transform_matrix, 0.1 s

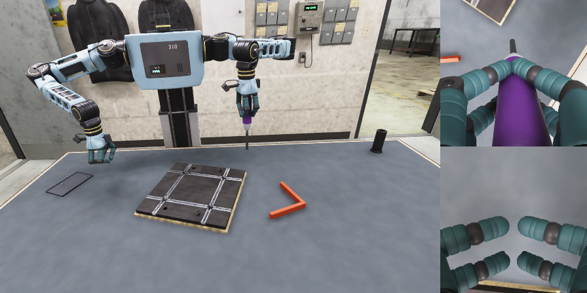R 351 -264 87, -1 5 -100, -99 15 2, 6, tips 19 -11 109, 19 11 109, -19 11 109, -19 -11 109. L 367 300 253, -5 4 -100, -98 -20 4, 0, tips 21 5 128, 19 -9 129, -19 -9 130, -19 14 131. Base. Camera 1180 133 548, -89 6 -46, 10 99 -5
right matrix: -0.155 -0.988 -0.009 0.351 -0.987 0.154 0.054 -0.264 -0.052 0.017 -0.999 0.087; gripper: 0.006; thumb: 0.019 -0.011 0.109; index: 0.019 0.011 0.109; middle: -0.019 0.011 0.109; ring: -0.019 -0.011 0.109
left matrix: 0.199 -0.979 -0.046 0.367 -0.979 -0.201 0.036 0.300 -0.045 0.038 -0.998 0.253; gripper: 0.000; thumb: 0.021 0.005 0.128; index: 0.019 -0.009 0.129; middle: -0.019 -0.009 0.130; ring: -0.019 0.014 0.131
base: 0.000 0.000 0.000

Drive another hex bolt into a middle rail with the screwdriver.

right matrix: -0.155 -0.988 -0.008 0.350 -0.987 0.154 0.054 -0.265 -0.052 0.017 -0.998 0.087; middle: -0.019 0.010 0.109
left matrix: 0.199 -0.979 -0.046 0.366 -0.979 -0.200 0.036 0.299 -0.045 0.038 -0.998 0.255; thumb: 0.019 -0.003 0.124; index: 0.019 0.009 0.119; middle: -0.019 0.011 0.118; ring: -0.019 -0.011 0.119
base: 0.005 0.053 0.056
